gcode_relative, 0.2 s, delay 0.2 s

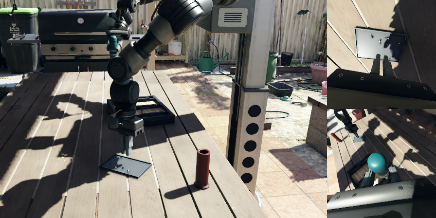R 542 -60 300, 23 73 -64, 96 -30 0, 36. L 461 504 49, 0 0 -100, 82 -58 0, 9. Base. Camera 407 1458 543, -7 -94 -34, -100 7 2

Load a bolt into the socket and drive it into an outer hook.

T1 G91 G1 X0.0 Y0.0 Z0.0 A0.0 B0.0 C0.0 S26.5
T2 G91 G1 X0.0 Y0.0 Z0.0 A0.0 B0.0 C0.0 S9.5
